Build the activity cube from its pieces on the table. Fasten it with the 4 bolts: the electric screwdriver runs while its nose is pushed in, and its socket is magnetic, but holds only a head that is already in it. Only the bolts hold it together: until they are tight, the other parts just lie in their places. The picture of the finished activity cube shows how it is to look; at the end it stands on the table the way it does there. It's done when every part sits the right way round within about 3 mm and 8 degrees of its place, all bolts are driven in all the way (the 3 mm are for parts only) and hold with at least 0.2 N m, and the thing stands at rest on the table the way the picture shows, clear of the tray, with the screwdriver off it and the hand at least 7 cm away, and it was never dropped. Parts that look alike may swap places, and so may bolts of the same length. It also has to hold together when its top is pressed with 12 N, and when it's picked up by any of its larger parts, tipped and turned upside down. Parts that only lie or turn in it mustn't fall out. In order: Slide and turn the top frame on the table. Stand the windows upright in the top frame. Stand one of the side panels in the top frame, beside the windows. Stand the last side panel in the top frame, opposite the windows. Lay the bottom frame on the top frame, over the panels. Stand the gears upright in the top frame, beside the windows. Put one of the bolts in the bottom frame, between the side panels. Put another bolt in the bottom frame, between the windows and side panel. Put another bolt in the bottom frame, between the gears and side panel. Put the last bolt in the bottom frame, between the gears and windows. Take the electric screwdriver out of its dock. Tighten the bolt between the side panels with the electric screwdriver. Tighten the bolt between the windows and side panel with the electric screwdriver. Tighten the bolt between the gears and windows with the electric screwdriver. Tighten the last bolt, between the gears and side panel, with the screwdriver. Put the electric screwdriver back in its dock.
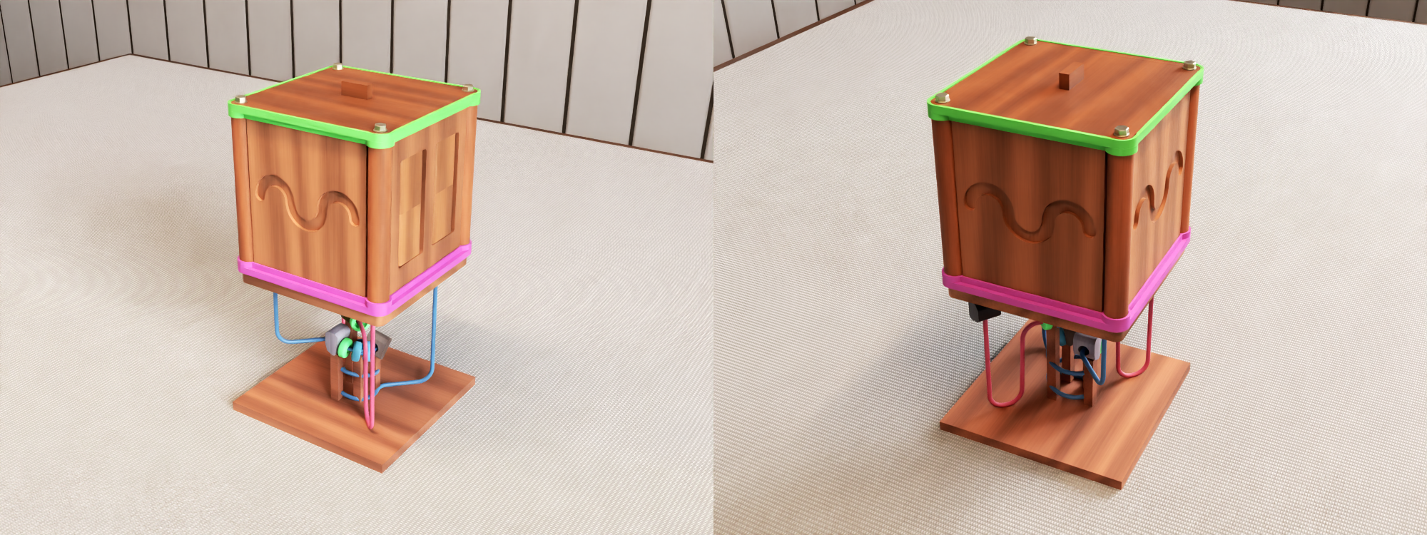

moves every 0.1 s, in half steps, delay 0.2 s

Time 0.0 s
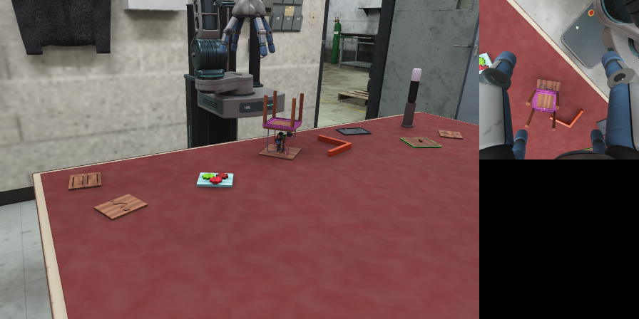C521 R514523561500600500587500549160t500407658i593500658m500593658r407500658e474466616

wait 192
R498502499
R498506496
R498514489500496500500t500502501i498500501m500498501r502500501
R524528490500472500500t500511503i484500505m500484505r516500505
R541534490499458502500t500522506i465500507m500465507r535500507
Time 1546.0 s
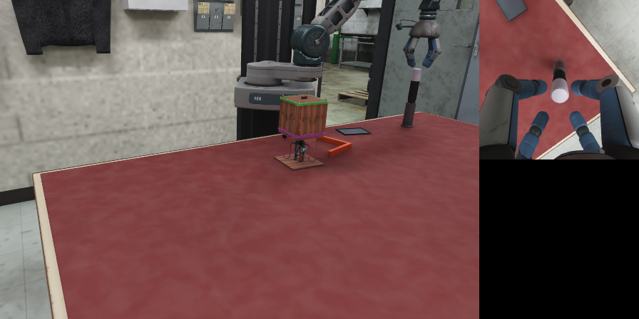C521 R687537627501600500587500549056t500462658i537500657m500538658r463500657e616471611

R496540502
R496554502
R497564500
R498570499503500500500
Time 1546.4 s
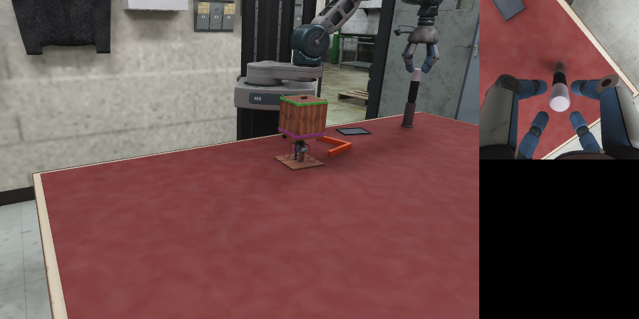C521 R686544627500600500587500550056t500462658i537500657m500538658r463500657e616471611

R498570499
R498564499
R500556500
R500540500
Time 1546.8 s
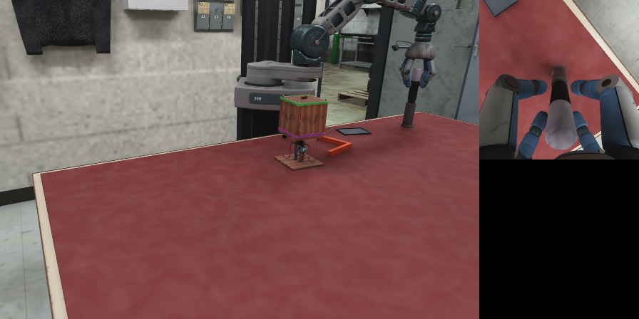C521 R686557627500600500587500549056t500462658i537500657m500538658r463500657e618474610

R500526500
R500516500
R500508500
hold
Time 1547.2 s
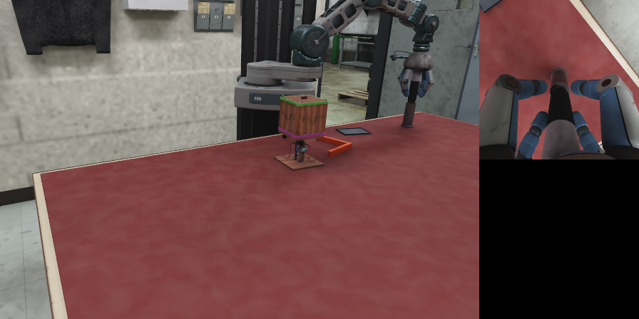C521 R686567627500600501587499550056t500462658i537500657m500538658r463500657e620477610

R498502499
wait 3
Rt500511500i490500500m500489500r510500500
Rt500512500i489500500m500488500r511500500
Rt500513500i489500500m500487500r511500500
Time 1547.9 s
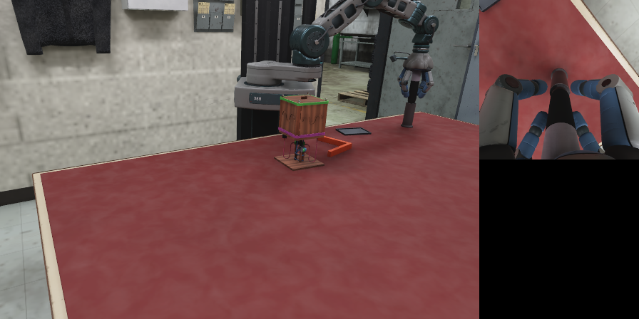C521 R686567627501600501587499550056t500462658i537500657m500538658r463500657e620477610

Rt500506500i489500500r511500500
Rt500506499i496500500m500497499r504500500
Rt500502500i501500500m500500499
Rt500510496i486500494m500484493r513500494
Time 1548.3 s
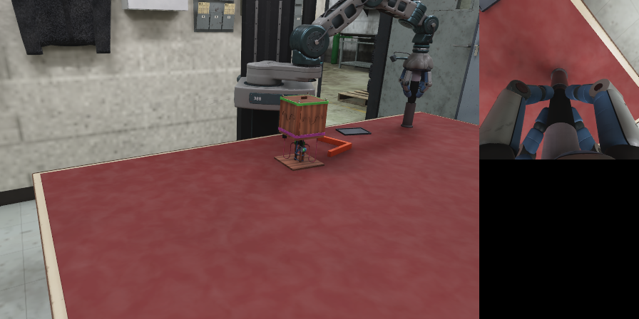C521 R686567627501600501587499550030t500476658i525500658m500526658r475500657e620477610

R500502500t500519490i471500484m500469484r527500485
Rt500526484i462500475m500460474r537500475
Rt500524485i464500476m500462475r535500476
Rr535500477
Rt500525485i463500475m500461474r536500476
Ri462500474m500460473r536500475
Rr537500475
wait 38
R500498500
R500496500
R500486500
R500476500
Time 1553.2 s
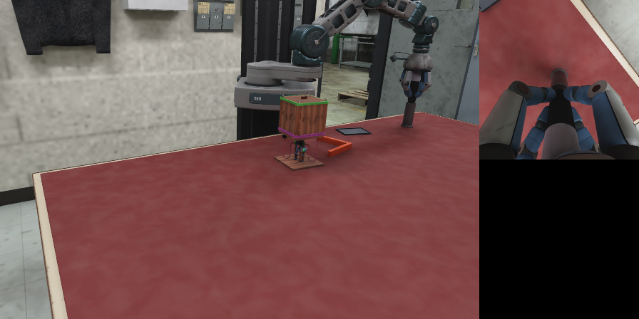C521 R686567627500600501587499549026t500479657i523500657m500524657r478500657e620477610

R500462500
R499448502
R499434502
R497428500
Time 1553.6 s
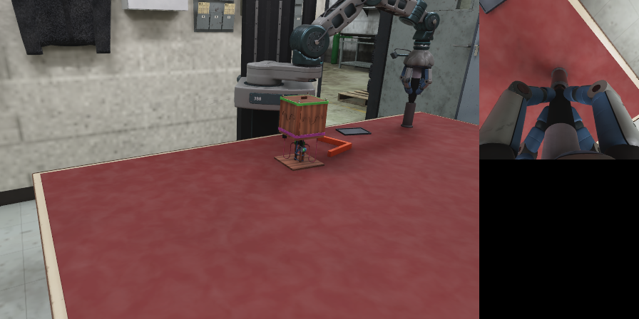C521 R686563627501600501587499549026t500479657i523500657m500524657r478500657e619476610

R497426498
R495428494
R484434484
R471444472
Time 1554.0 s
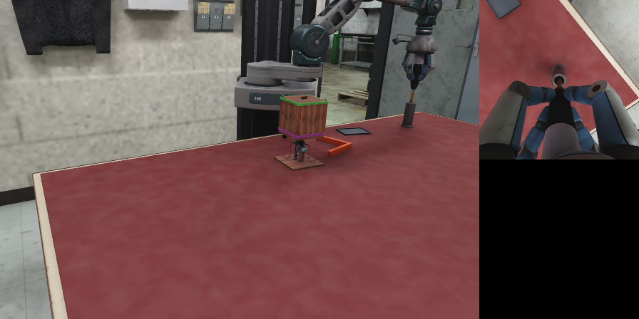C521 R686549627501600501587499550026t500479657i523500657m500524657r478500657e616472610

R456456459
R446466448
R440474443
R438478442
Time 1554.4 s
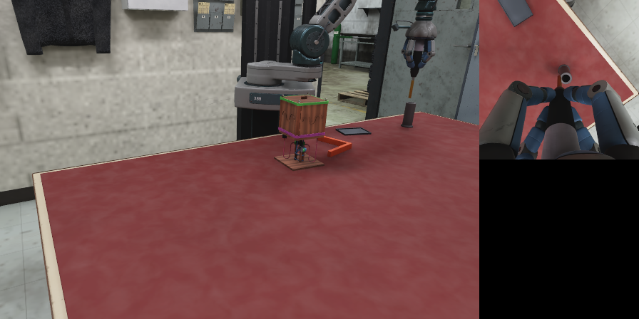C521 R680537622501600501587499549026t500479657i523500657m500524657r478500657e609466606

R438480442
R438480442
R437482441499500502500
R437482441
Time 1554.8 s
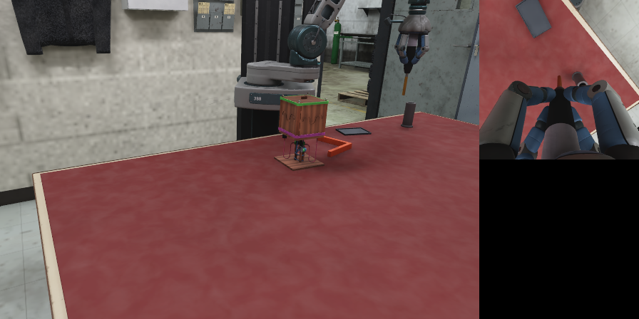C521 R667533610501600501587499549026t500479657i523500657m500524657r478500657e596459597

R439484440
R438484439
R437484441
R435484440
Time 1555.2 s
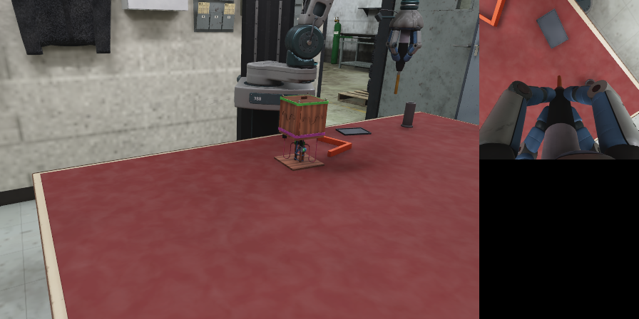C521 R654529597501600500587499550025t500479657i523500657m500524657r478500657e582454589

R435486440
R436486438
R438486439
R437486441
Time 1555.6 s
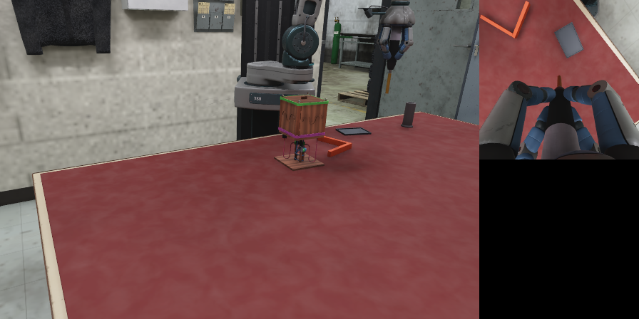C521 R640527584501600500587499549025t500479657i523500657m500524657r478500657e567452583

R437488441
R437488441
R437488441
R438488442
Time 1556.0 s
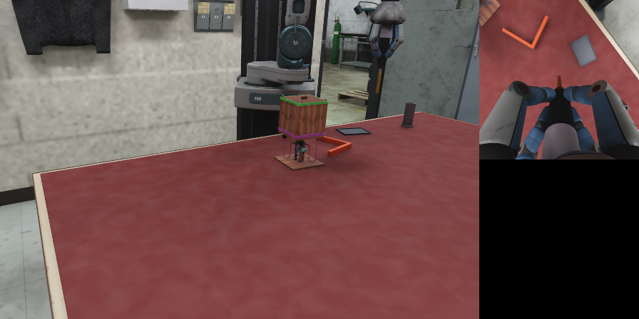C521 R626524571501600500587499550025t500479657i523500657m500524657r478500657e554451579

R438488442
R439488440
R438488439
R435488440
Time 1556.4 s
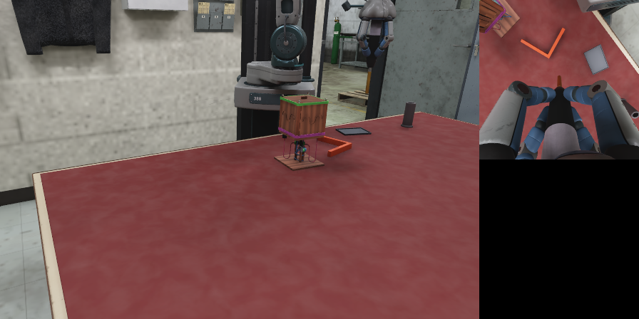C521 R613522558501600500587499550025t500479657i523500657m500524657r478500657e543452578

R435490440
R438490439
R438490439
R437490441
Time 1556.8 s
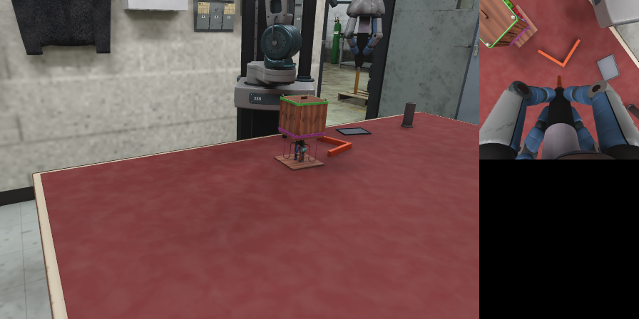C521 R600520547501600500587499550025t500479657i523500657m500524657r478500657e534452578

R437490441
R437490441
R438490442
R438492442
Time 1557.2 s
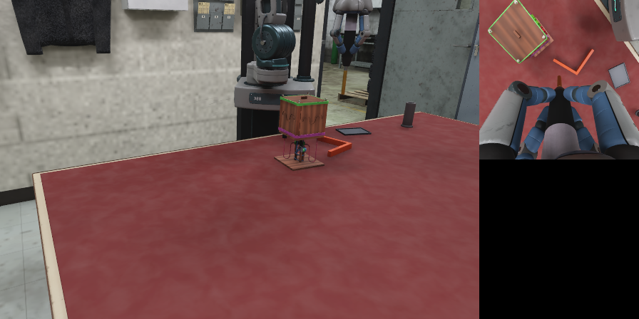C521 R587519534501600500587499550025t500479657i523500657m500524657r478500657e529452578

R441492441
R440492443
R440492443
R440492443
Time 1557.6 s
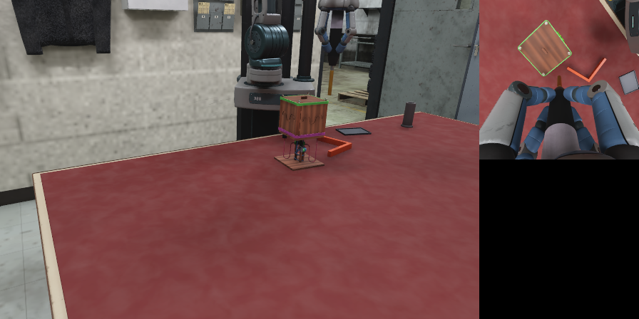C521 R571517520501600501587499550025t500479657i523500657m500524657r478500657e527452576

R443492445
R448494449
R457496460
R472496473
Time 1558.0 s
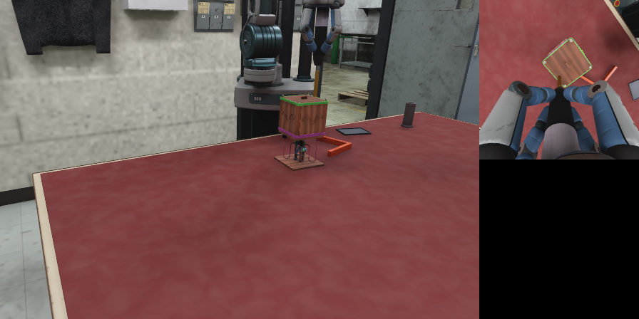C521 R560516509500600501587499550025t500479657i522500657m500524657r478500657e525451572

R485496487
hold
R500498500
hold
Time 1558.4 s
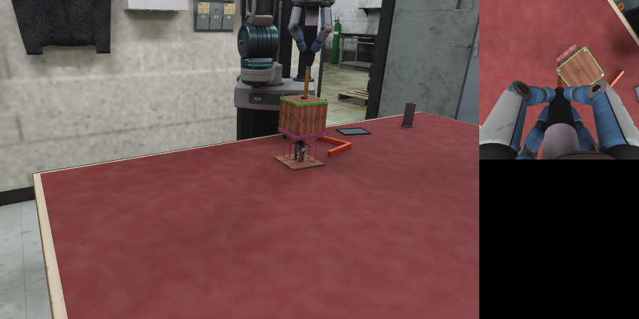C521 R552516501500600500587499550025t500479657i522500657m500524657r478500657e525452568

hold
hold
hold
hold
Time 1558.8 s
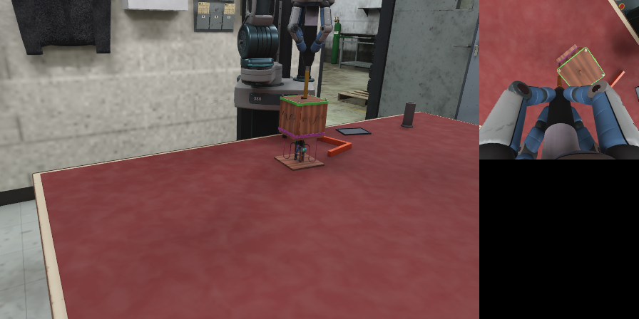C521 R552516501500600500587500550025t500479657i522500657m500524657r478500657e525452568

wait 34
R497498500
R493500503
R488502504
R485504504502500501500
R486504502
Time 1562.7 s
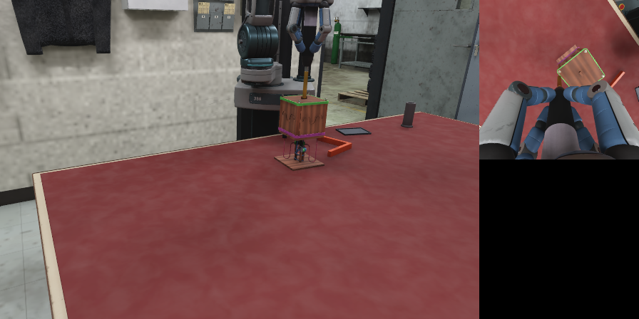C521 R551516501500600500587500550025t500479657i522500657m500524657r478500657e524452568

R492506501
R494506501
R497506500
R500504500
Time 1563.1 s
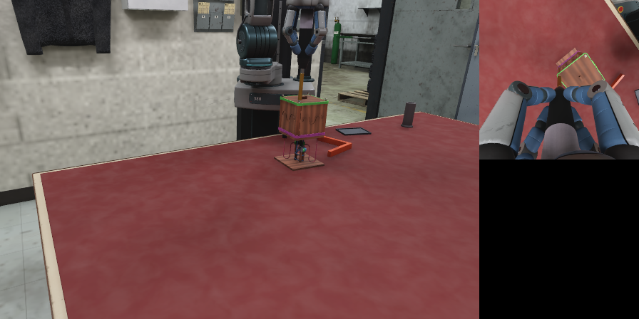C521 R548517502500600501587500550025t500479657i522500657m500524657r478500657e523452569

R500504500
R500502500
hold
hold
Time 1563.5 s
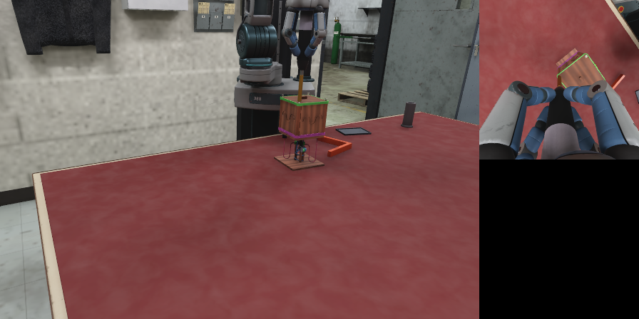C521 R548518502500600501587500550025t500480657i522500657m500524657r478500657e523452569

hold
hold
hold
R500504500
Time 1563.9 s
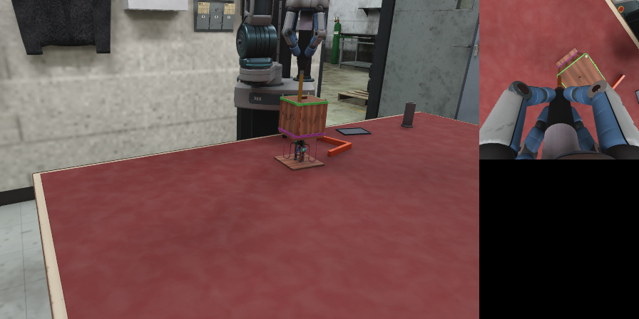C521 R548518502500600501587500549025t500480657i522500657m500524657r478500657e523452569

R500506500
R500506500
R500506500
R500506500
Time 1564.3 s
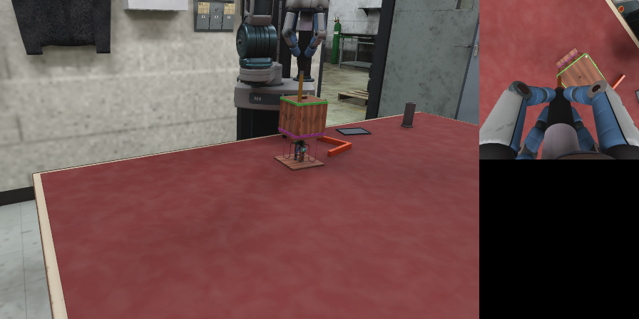C521 R548519502500600501587500549025t500480657i522500657m500524657r478500657e523452569

R500506500
R500506500
R500508500
hold
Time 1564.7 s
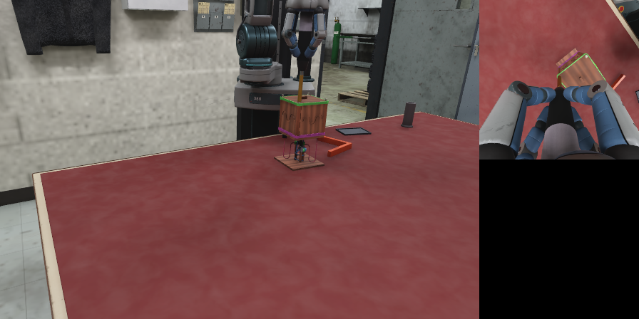C521 R548519502500600501587500550025t500480657i522500657m500524657r478500657e523452569

hold
hold
hold
hold
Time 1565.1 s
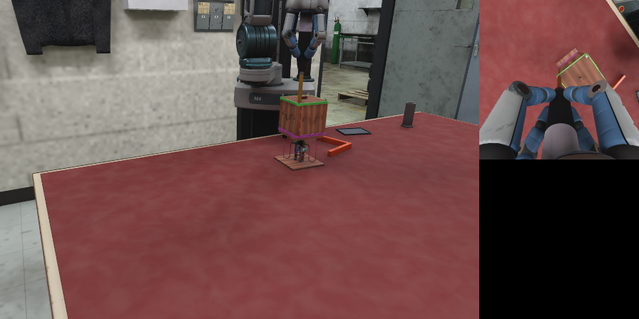C521 R548519502500600501587500550025t500480657i522500657m500524657r478500657e523452569

hold
hold
R498510496504500498500
R497516490507500497500
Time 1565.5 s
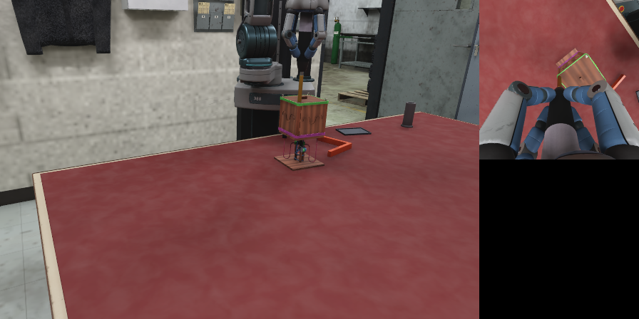C521 R548519502500600501587500550025t500480657i522500657m500524657r478500657e523452569

R496520488510500497500
R496522488512500496500
R495526487512500496500
R496528485512500496500
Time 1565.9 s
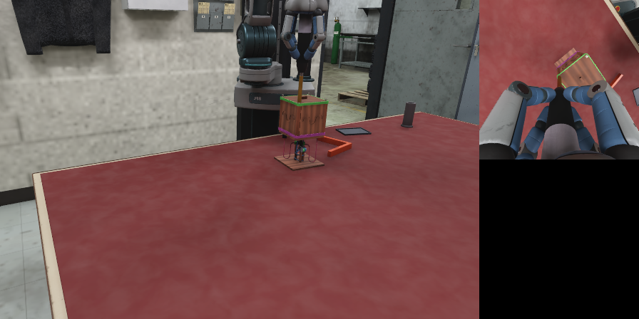C521 R547520500502600505587496549025t500480656i522500657m500524657r478500657e523452565

R497528490510500497500
hold
R502524497
R505520496504500501500
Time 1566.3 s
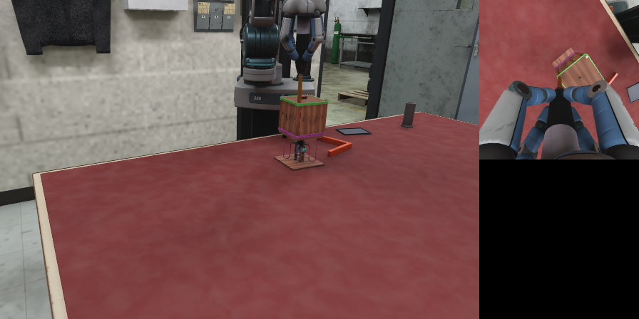C521 R546520498504599510586491550025t500480656i522500657m500524657r478500656e526453558

R505518496
R505516496
R505514496
R505512496
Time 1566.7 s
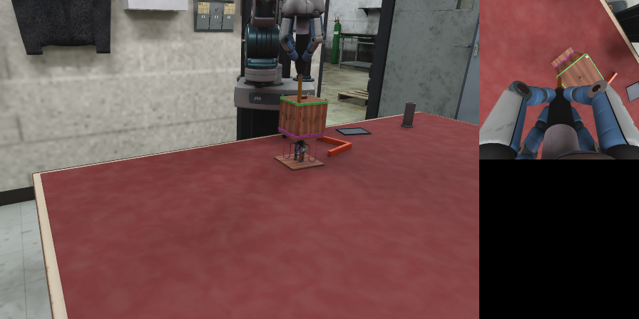C521 R546521498505599511586490549025t500480656i522500657m500524657r478500656e526454557

hold
hold
hold
R504514498
